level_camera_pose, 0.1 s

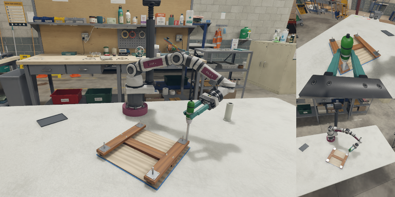R 187 343 702, -81 40 -43, -47 0 88, 31. Camera 1278, 1 36 93, 100 -2 0
R547586425419540457453500588031

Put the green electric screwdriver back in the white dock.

R547586425419541457454500589000
